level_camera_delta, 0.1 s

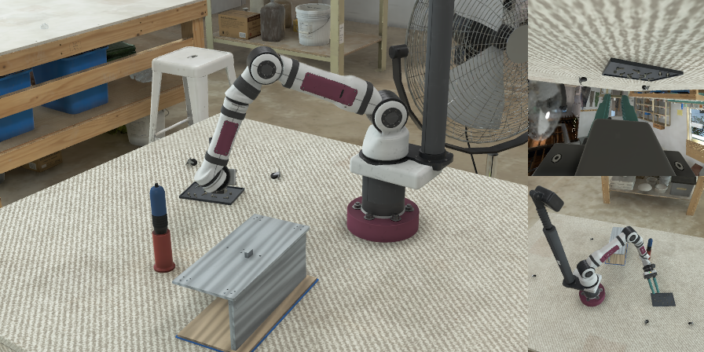R -124 820 1834, 9 41 91, -99 -2 10, 20. Camera 887, -1 41 91, 100 3 0

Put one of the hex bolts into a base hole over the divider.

R503503513502499498500
